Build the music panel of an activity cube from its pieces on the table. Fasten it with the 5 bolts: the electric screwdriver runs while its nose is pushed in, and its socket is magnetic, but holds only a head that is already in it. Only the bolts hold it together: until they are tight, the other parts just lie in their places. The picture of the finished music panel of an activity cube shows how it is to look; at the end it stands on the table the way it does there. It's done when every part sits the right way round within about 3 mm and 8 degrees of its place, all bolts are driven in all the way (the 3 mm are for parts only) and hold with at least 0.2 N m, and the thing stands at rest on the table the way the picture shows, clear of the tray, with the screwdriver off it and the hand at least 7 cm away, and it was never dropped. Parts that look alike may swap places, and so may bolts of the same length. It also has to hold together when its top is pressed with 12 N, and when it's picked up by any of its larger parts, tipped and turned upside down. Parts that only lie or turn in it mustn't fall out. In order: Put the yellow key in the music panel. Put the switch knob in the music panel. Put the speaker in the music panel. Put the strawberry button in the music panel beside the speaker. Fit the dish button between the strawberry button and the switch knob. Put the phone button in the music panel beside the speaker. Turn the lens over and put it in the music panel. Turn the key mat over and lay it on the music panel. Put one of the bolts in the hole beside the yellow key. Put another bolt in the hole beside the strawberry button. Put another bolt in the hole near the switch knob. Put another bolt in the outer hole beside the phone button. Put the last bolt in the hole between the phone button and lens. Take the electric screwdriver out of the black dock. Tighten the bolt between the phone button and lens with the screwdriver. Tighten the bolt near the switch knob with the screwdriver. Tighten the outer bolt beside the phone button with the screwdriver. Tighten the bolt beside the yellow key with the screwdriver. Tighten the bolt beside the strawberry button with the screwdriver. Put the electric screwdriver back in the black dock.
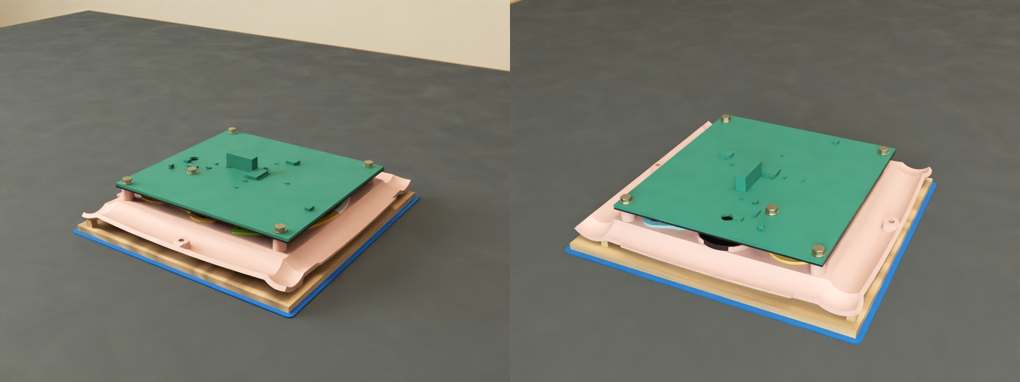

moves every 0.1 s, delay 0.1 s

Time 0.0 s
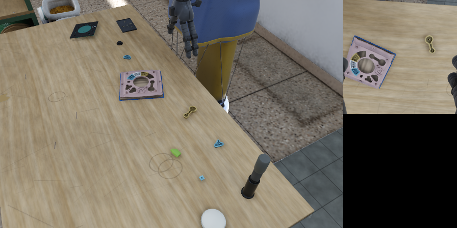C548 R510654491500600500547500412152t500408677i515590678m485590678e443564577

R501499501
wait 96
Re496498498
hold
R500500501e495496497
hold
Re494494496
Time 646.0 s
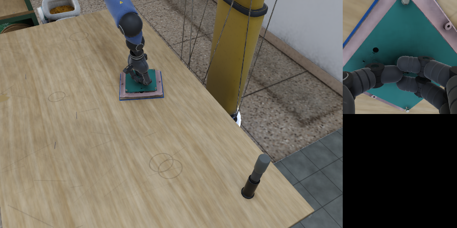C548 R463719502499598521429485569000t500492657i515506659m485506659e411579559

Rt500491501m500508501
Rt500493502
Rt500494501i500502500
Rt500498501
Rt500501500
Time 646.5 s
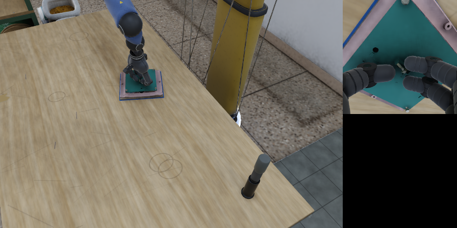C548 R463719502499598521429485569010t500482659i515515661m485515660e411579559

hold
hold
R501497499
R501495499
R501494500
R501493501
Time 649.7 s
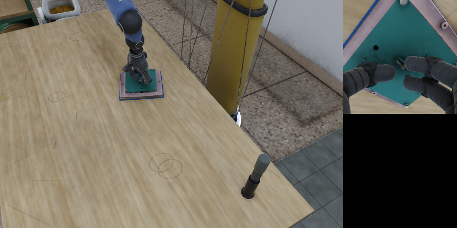C548 R462717502499598521429485569011t500482659i515516660m485516660e410577560

R500490502503510498500
R499493501506518496500e498494500
R499496500508525494500e498495501
R499496499508528493500e496496505
R498497500507529491500e492502514
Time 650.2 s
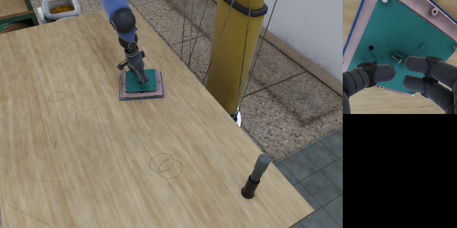C548 R462713503511596527449482584011t500482659i515516660m485516660e409575561

R498497501506530490500
R498498503505530490500
R497498503504530489500
R498497502503530489500
R499497503501530488500
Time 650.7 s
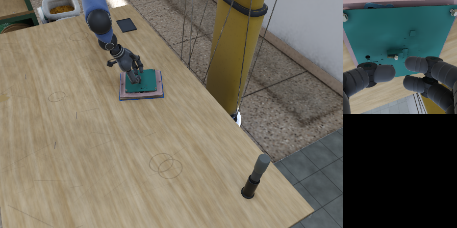C548 R462712503539589524493477597011t500482659i515516660m485516660e402583577

R499498504500530488500
R499498504498530488500
R500499503497531488500t500501500
R501499504496531489500i500499500
R501499503494530490500
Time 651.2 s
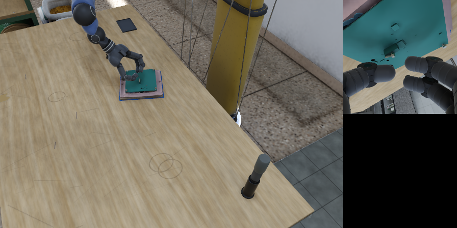C548 R461711505565575490546471584011t500482659i515516660m485516660e396601613

R501499503493530490500
R502500504492531490500e519537580
R502499503491530492500
R503499503490530493500e529532571
R503500503489529494500
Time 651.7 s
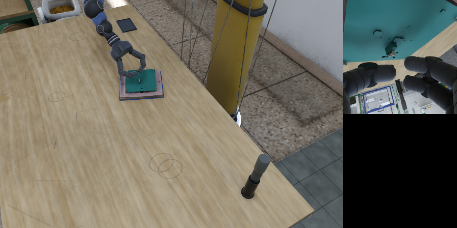C548 R461710505559561447580468551009t500483659i515515660m485516660e403620654

R503500502489528495500e537530557
R504500502489528496500
R504500501489527497500
R504502502490525499500m500499500
R504501501491522500500
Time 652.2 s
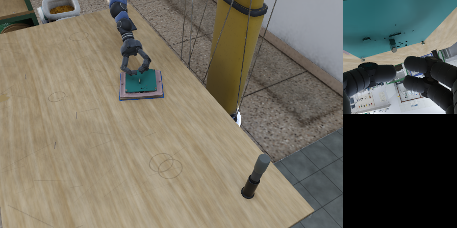C548 R461710506527544414593465511009t500483659i515515660m485516660e423636682

R504505500494515500500
R503509497
R502508496
R502503497499501500500
hold
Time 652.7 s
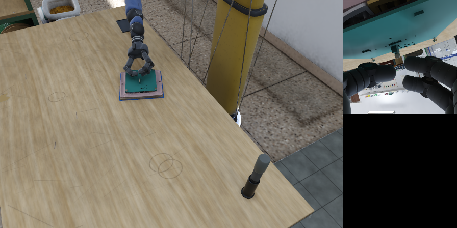C548 R461713505508537407593465494009t500483659i515515660m485515660e436646687

hold
hold
hold
hold
hold
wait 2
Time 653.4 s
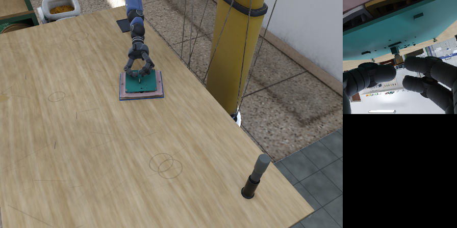C548 R461714505508536407593465494009t500483659i515515660m485515660e436647687

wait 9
R501501499
R501504497500500501500e498501497
R501505496
R501503496
R501502496
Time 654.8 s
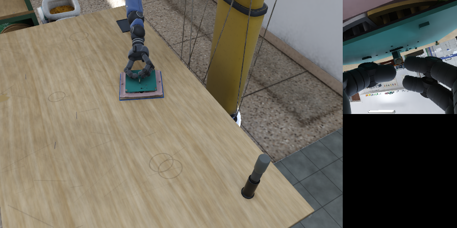C548 R461716504507536407594465494009t500483659i515515660m485515660e436648686

R501501496
R501500497
hold
R501499499
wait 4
Rt500503500i500497500m500497500
Rt500505500i500495500m500495500
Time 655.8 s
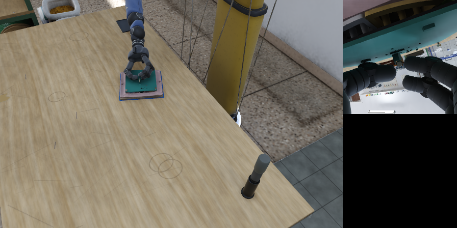C548 R461716503507536407594465494009t500483659i515515660m485515660e436649684

Rt500505500i500495500m500495500
Rt500504500i500495500m500495500
Rt500504500i500496500m500496500
Rt500500499i500499499m500499499
Ri500499498
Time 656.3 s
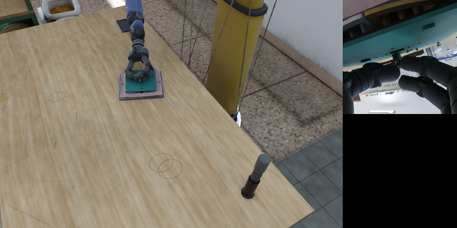C548 R461716503507536407594465494000t500489659i515510661m485509660e436648684

Rt500501499i500498499m500499499
hold
hold
Rm500499500
hold
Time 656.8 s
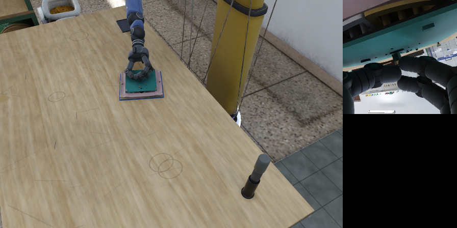C548 R461716503507536407594465494000t500491658i515507660m485507659e436649684

hold
hold
hold
R501497500
R501496500499501500500
R502495500t500499500
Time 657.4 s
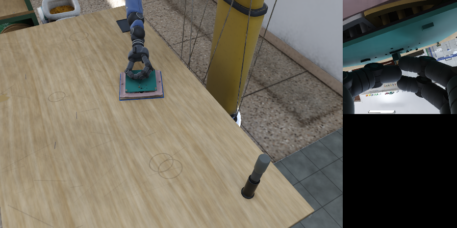C548 R461716503507536407594465494000t500491658i515507660m485507659e436648684

R503495500500500500500
R502494500
R502494499
R502496499
hold
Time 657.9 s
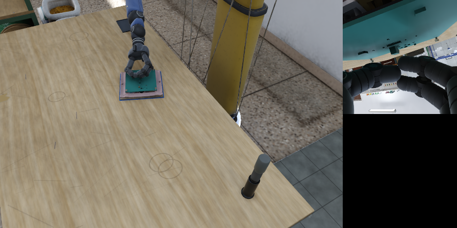C548 R461714503507536407593465493000t500490658i515507660m485507659e436648685

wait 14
R501498500
R501497500t500499501i500502501m500502501
R501496499t500498501i500504501m500503501
R501495499501500500500t500493501i500509501m500509501
R501495498503499501500i500508500
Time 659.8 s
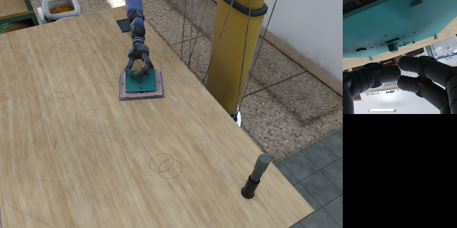C548 R461713503507536407593465494000t500490658i515507660m485507660e436648685

R501495496510495502500t500495500
R502494494519491502500
R501494494523490503500e456469463
R501495494525490504500
R501495493525489505500
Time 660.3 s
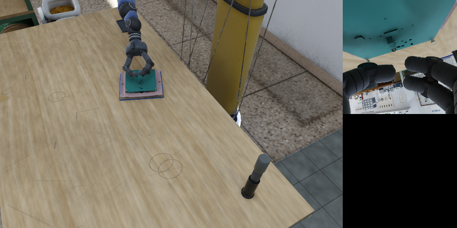C548 R462711501514556419595469496010t500483659i515516660m485516660e423640676

R501495492525489507500
R501496493525489508500
R502496493525489508500
R502496492525490509500
R502496492524490510500e487465405
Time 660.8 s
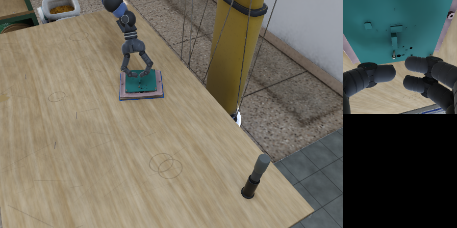C548 R462710499518587453598482504010t500483659i515516660m485516660e406625640

R502496493523490510500e493461406
R502497494521491510500e497453410
R502497495517493509500e500452422
R501497496514495508500e504457436
R502498498510496506500e506468453
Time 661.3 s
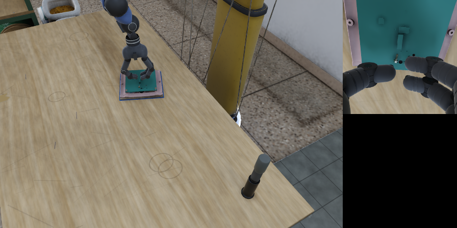C548 R462710496508599487599494515010t500483659i515516660m485516660e402604595

R502498498507497504500e506478467
hold
hold
hold
R501499499
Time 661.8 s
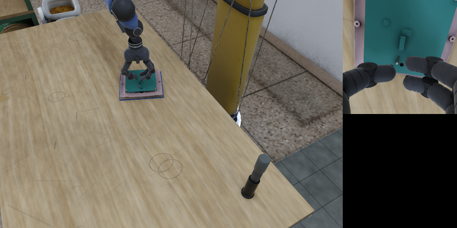C548 R462709496500600500598500520010t500483659i515516660m485516660e403594581

hold
hold
hold
hold
hold
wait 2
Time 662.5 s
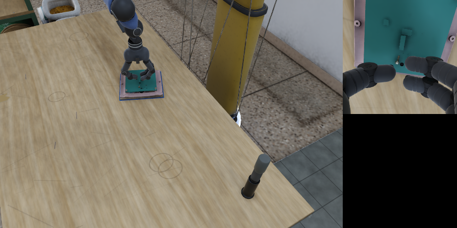C548 R462709495500600500598500520010t500483659i515516660m485516660e404594580

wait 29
R501500500500502500500e500496497
R501500500500504500500e499492496
R501501499500507500500e499489495
R501502499500510499500e498486494
R500502498500512498500e498485494
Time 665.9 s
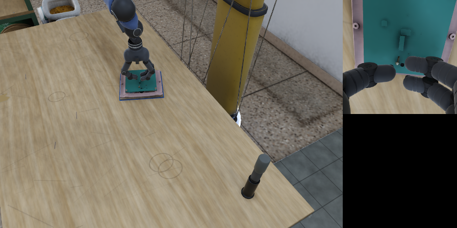C548 R462710495500600500599500515010t500483659i515516660m485516660e403590579

R500503498500515498500e499494498
R499503497500517498500
R499504498500518498500
R499503498500518498500
R500504498500518498500
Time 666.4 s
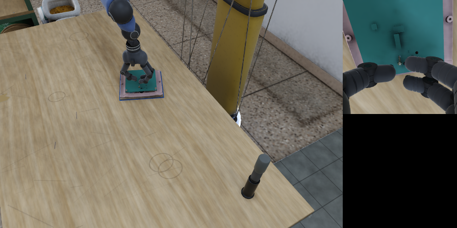C548 R461712494504600500599496483010t500483659i515516660m485516660e403589579

R500504498499518498500
R500503498499517499500
R500503498499516499500
R501503498499514499500t500501500i500499500m500499500
R501505499499511499500
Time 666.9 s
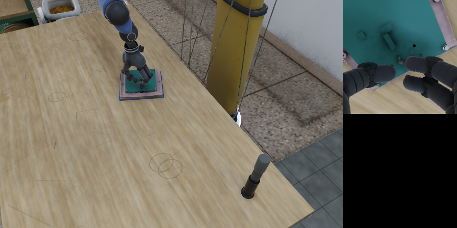C548 R461715493507600497587493452010t500483659i515516660m485516660e403595583

R501508499500507499500
R501510499500503500500e502505501
R500511499
R500508500
hold
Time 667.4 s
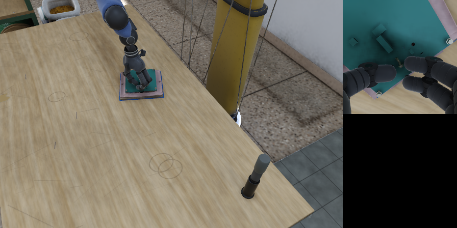C548 R460720493507600496581492442009t500484659i515515660m485515660e404599585

R501499500
R501499500
hold
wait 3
R502500499
R503500499
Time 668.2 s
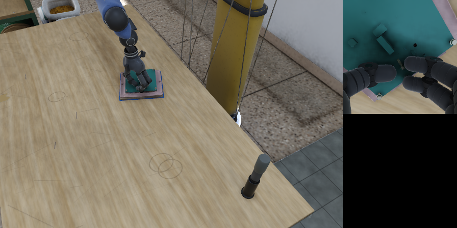C548 R460721493507600496581492442009t500484659i515515660m485515660e404600585

hold
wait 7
R501500500
R501502500
R502502500
R503501499
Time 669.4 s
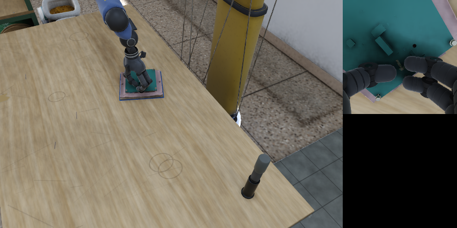C548 R461721493507600496581492442009t500484659i515515660m485515660e404600585

R502502499
R501502499
R501499500
hold
R501499499t500499501
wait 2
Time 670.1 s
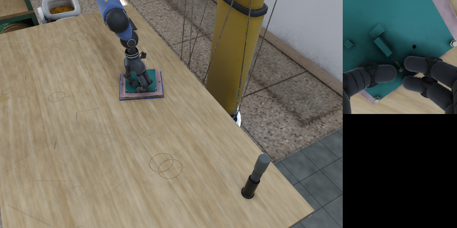C548 R461722492507600496581492442008t500484658i515515660m485515660e405601585

R502499500
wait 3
Rt500505500i500495500m500495500
hold
Rt500505500i500495500m500495500
Rt500504500i500495500m500495500
Rt500504500
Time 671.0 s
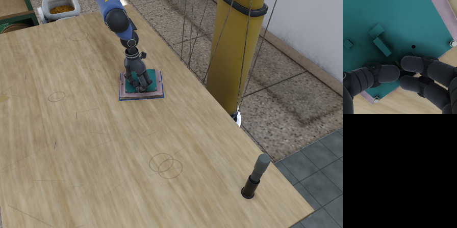C548 R461722492507600496581492442000t500488659i515510660m485511660e405601585

R501500499t500500499i500499499m500498499
Rt500502498i500497498m500497498
Rt500503498i500497498m500497498
R501499500t500503499i500497499m500497499
hold
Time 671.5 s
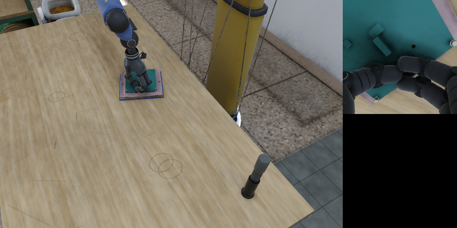C548 R461722492507600496581492442000t500492657i515506659m485506659e405601585

Rt500501500i500499500m500499500
Re504517509
hold
hold
hold
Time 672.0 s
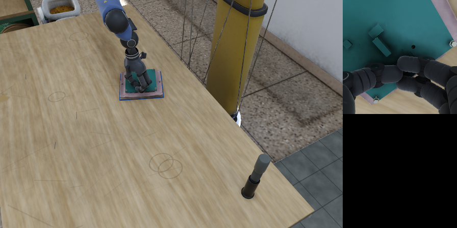C548 R461722492508600495581491442000t500492658i515506659m485506659e406605587

hold
hold
hold
hold
hold
hold
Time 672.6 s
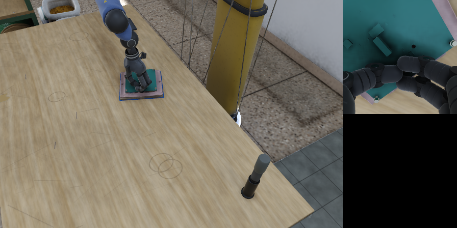C548 R461722492507600496581491442000t500492658i515506659m485506659e406605587

hold
hold
hold
hold
hold
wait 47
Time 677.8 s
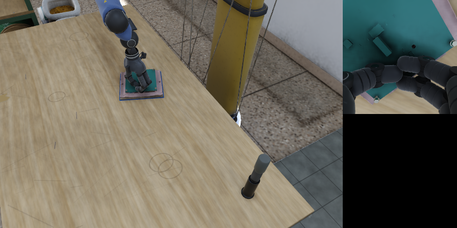C548 R461722492507600496581491442000t500492658i515506659m485506659e406605587

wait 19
R501497500
R502490501
R502484502500498500500
R502486503499489500500
R502492503499480500500
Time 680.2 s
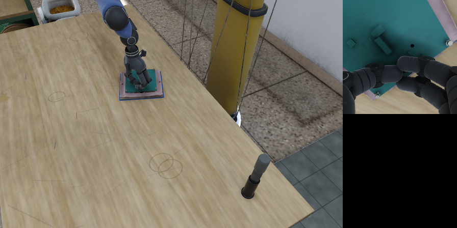C548 R461719493507600495581491442000t500492658i515506659m485506659e405603587

R502495503499473500500
R502497502499469500500e496485495
R501498501499468500500
R501497501499468499500
R501497503499468499500
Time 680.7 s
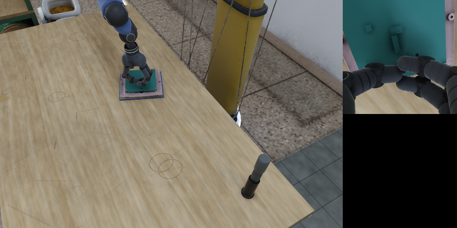C548 R462716494509600497599490491000t500492658i515506659m485506659e403596585

R501498503498469499500
R501498502498469498500m500498499
R502498502499469498500e499484489
R502498502500468499500
R502498502500468499500
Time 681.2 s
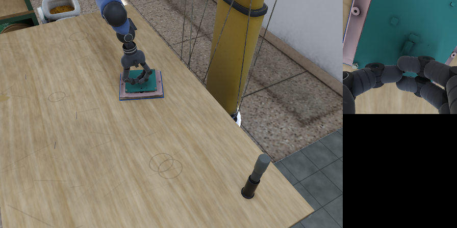C548 R462716496513599500589488545000t500492658i515506659m485506659e401589581

R501498503499469498500
R501499504500469498500
R502499504500468498500
R502499504500468499500
R502499504500469499500
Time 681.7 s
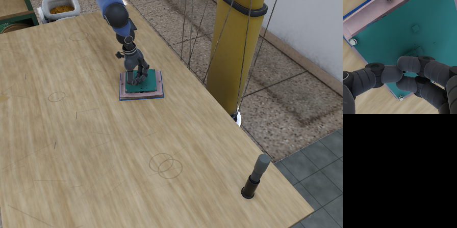C548 R462715498513599508540487591000t500492658i515506659m485505659e403581574

R502499503501469498500e508483480
R502499503501468498500
R503499502501468499500
R503499503501469499500
R502499503501470499500
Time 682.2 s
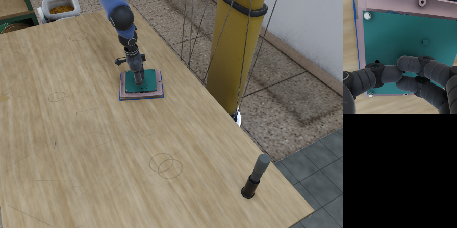C548 R463716500509598516479486597000t500492658i515506659m485505659e407572563

R502499502501474500500
R502499503502478500500
R502499502502483500500
R501499501501488500500
R502499501500491500500
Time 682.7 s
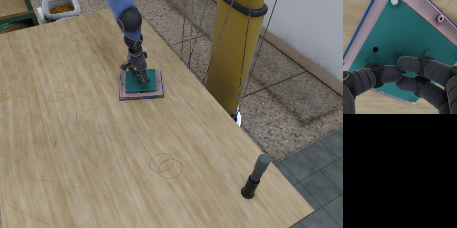C548 R463716502501598521437485576000t500492658i515506659m485505659e412566554

R502499501500493500500
hold
hold
hold
hold
hold
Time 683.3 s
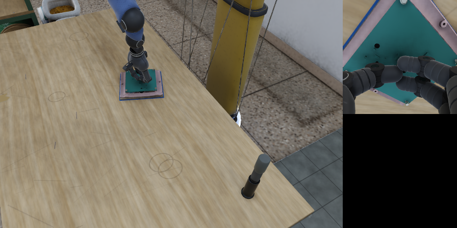C548 R463716502499598521430485569000t500492658i515506659m485505659e413564552

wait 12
R501501500
R501505500500499500500e500509502
R501506500e499515504
R500505500e498516506
R500503500
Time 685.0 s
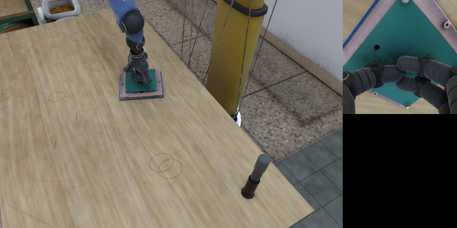C548 R463718502499598521429485569000t500492658i515506659m485505659e413568553

Re500507502
hold
hold
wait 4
R501500499
hold
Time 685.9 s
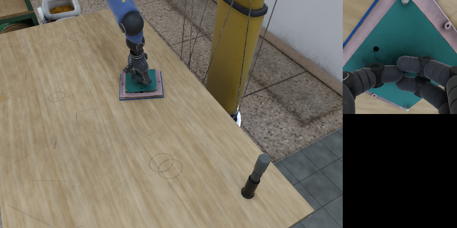C548 R463719502499598521429485569000t500492658i515506659m485505659e412571555

R502500500
R502500499
R501501499
R501501500
R501499500
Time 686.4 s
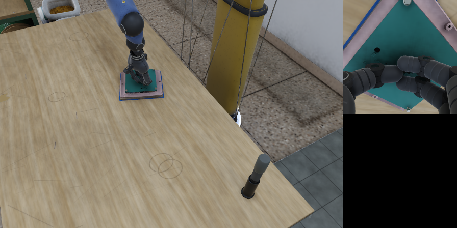C548 R463719502499598521429485569000t500492658i515506659m485505659e413571554

hold
hold
hold
hold
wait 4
R501499501m500499500
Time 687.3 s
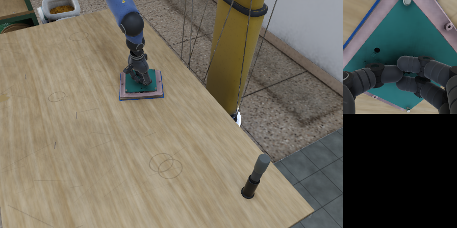C548 R463719502499598521429485569000t500492658i515506659m485505659e413571555

Rt500501500i500499500m500499500
Rt500498500i500502500m500501500
Rt500497500i500503500m500503500
Rt500495500i500505500m500505500
Rt500492501i500508501m500509500
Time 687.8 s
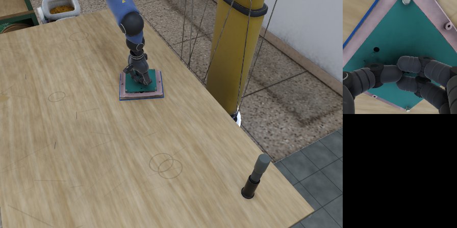C548 R463719502499598521429485569000t500491658i515506659m485506660e413571555

Rt500492501i500507501
Rt500492501
Rt500497500i500503500
Rt500501500m500501500
Rt500502500i500501500
